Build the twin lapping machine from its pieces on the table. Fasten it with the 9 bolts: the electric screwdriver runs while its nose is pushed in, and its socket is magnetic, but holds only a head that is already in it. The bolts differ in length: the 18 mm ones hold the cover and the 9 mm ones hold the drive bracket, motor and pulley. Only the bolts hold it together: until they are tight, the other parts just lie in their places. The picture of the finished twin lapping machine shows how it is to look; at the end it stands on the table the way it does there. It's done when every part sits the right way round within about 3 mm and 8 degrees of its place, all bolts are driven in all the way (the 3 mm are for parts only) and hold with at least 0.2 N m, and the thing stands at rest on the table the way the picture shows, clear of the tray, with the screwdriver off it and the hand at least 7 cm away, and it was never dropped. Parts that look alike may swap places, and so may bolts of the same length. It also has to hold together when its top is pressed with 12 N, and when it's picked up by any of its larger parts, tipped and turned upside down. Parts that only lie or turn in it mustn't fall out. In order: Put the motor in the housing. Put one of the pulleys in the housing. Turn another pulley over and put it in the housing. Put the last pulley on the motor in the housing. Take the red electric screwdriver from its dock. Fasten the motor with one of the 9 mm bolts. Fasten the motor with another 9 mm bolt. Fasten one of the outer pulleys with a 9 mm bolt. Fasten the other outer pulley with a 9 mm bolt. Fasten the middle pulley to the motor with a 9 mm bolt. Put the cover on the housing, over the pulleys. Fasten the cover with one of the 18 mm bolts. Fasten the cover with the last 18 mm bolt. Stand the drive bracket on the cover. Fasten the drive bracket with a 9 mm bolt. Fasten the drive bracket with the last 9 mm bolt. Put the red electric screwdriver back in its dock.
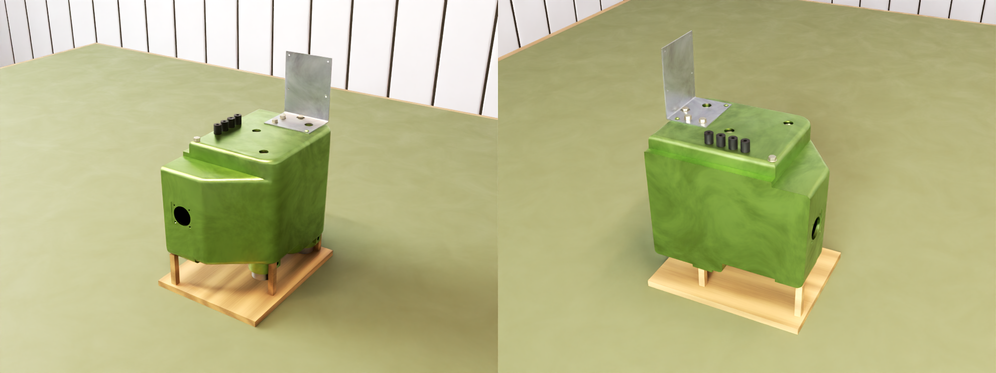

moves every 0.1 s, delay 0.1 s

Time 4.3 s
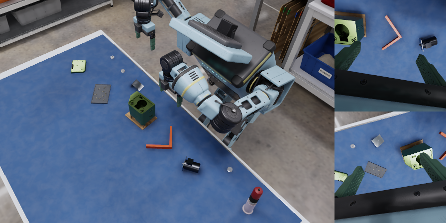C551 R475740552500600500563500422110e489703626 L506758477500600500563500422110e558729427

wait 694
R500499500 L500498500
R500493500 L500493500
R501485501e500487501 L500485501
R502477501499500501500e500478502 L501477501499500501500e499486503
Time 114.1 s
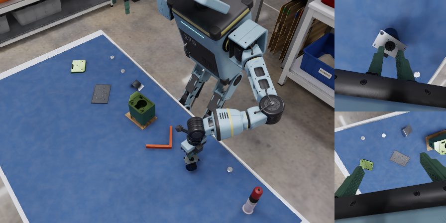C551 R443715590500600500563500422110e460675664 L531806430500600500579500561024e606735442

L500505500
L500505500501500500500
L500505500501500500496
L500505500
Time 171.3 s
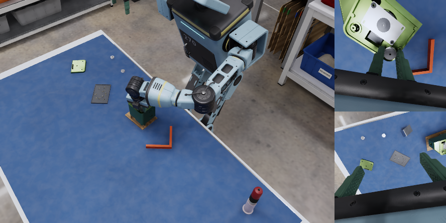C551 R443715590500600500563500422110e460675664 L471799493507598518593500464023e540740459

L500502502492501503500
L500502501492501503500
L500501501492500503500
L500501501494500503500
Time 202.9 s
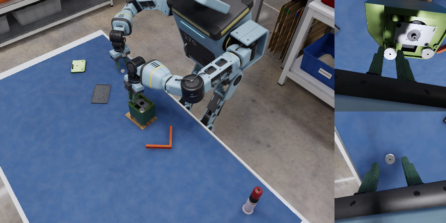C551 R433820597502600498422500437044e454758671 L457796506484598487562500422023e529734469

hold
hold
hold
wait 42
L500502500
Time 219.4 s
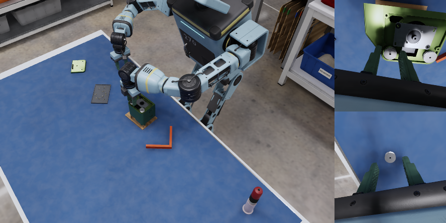C551 R433825598500600501422500437047e455759671 L457800506500600500563500422034e526737473

R500513500
R500508500
R500505500
R500503500
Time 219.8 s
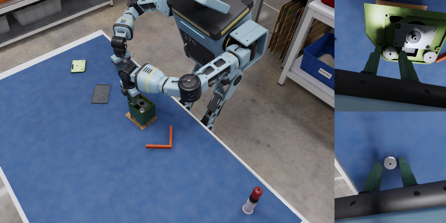C551 R433830598500600501422500437033e456762670 L457800506500600500563500422034e526738473

R501502500
hold
R500501500
hold
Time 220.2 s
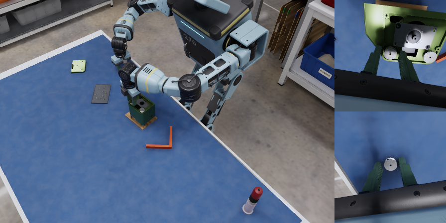C551 R433831598500600501422500437033e456763670 L457800506500600500563500422034e526737473

hold
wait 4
R500499500500500500467
hold
R500500500
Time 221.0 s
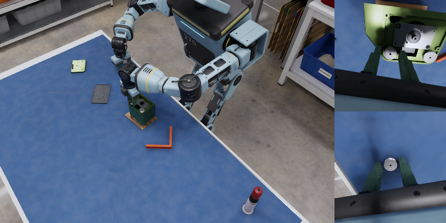C551 R433831598500600501422500437028e456763670 L457800506500600500563500422034e526738473

hold
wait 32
R500498500 L500498500
R500494500 L500494500
R501487498 L502489498500499500500
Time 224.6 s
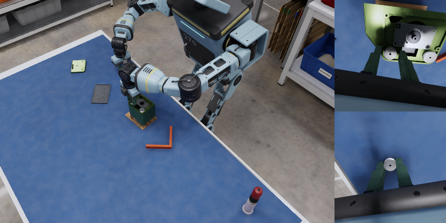C551 R433831598500600501422500437023e456762670 L457799506500600500563500422034e526737473

R502479495500499500500 L508484493500497500500
R504473489500498499500 L515481485500494500505
R507469480499497499500 L523481477500491500500
R509466472499496498500 L530483471500489500503
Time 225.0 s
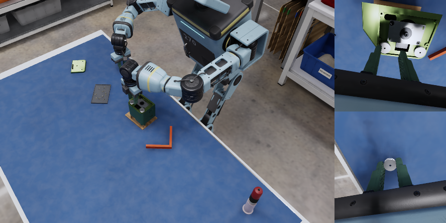C551 R434823596500600500423500436023e454760670 L460793503500600500566500425035e530734469

R511465468499495498500 L535485467500488500500
R512466467499494498500 L537487466500487499500
R513467467499494498500e483502469 L538487466500487499500
R514469466499495498500e478491468 L537486466500487500504
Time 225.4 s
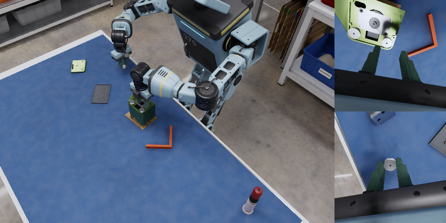C551 R438808583503600499428501431023e450764659 L474786490499600500578500438038e544731456

R514472464498495498500e476485467 L537486465500486500500
R515480461498494498500e478485464 L537488465501486499505
R515488457498493497500e483491459 L536488465501487499500
R516494454498492497500e488496456 L535489466500487500500
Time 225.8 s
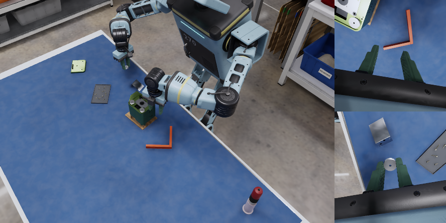C551 R445797568505600497434501425023e440760645 L491781475500600500589500455045e562729446

R518497453498492497500e491497454 L535493466500487500500
R518498453498493498500 L535496466500487499503
R517499453498493498500 L536499465500487499500
R517501453497492498500 L535500464500487500500
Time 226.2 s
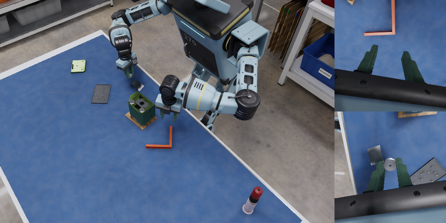C551 R452795548510599496443502418023e436758624 L506777460499600500596501473048e581727441

R518501453497492498500 L534500464500486500500
R519501453498493497500 L534501465500486499504
R518499453498493497500 L536502465500487499500
R517499454498492498500 L537502465500487500500
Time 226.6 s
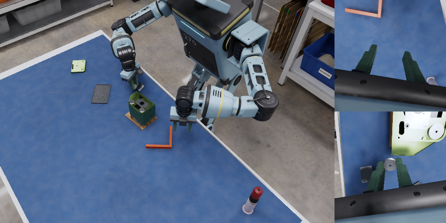C551 R460795527514599494453502412023e439760604 L521777445500600500600500493052e598727441

R516500457497493498500 L536501466499487500500
R514500464498494498500 L535500466499487500504
R510500475498496499500 L535499466500487500500
R506500486 L536498467500486500500
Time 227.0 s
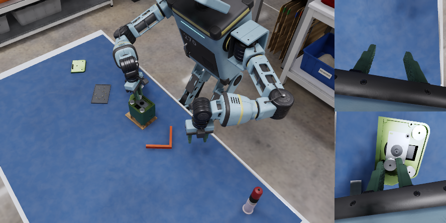C551 R467795509519598494462501407023e445759587 L537778430500600500599500513056e613727443

L536498467500486500500
R500499499 L535498466500487500503
L535500466500487499500
L536501466500487499500
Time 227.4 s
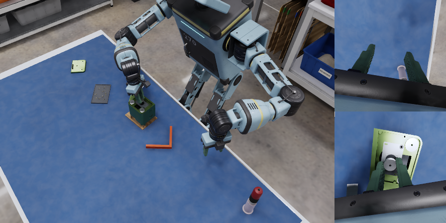C551 R469795506519598493464500407023e446758584 L552777416499600500594501533059e623726447

L537501465499487500500
L537500464499486500500
L536500465500486500500
L536499465500486500504
